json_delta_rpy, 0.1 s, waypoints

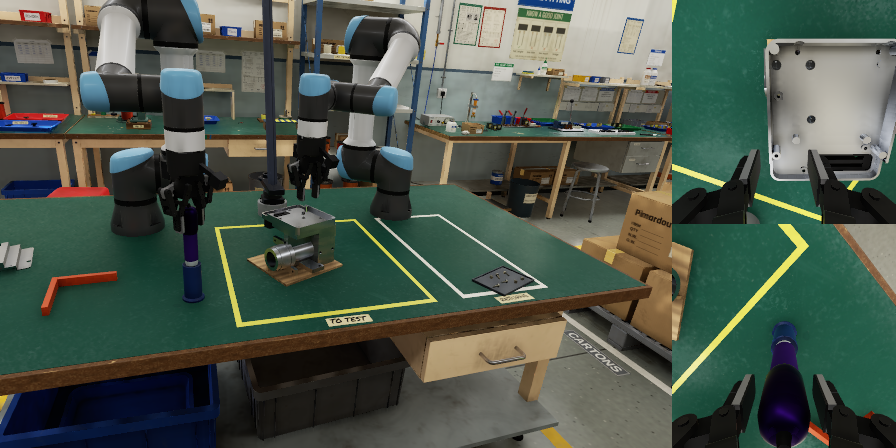R 512 -279 190, -1 0 -100, 71 -71 0, 51. L 329 31 184, -1 -1 -100, 42 -91 1, 42. Camera 1445 -292 544, -88 32 -36, 32 95 7

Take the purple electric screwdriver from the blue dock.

{"right": {"position": {"x": -0.2, "y": -0.1, "z": -9.0}, "rotation": {"roll": 0.1, "pitch": -0.6, "yaw": -0.1}}, "left": {"position": {"x": 1.6, "y": 0.0, "z": 3.3}, "rotation": {"roll": 0.4, "pitch": -0.1, "yaw": -0.3}}}
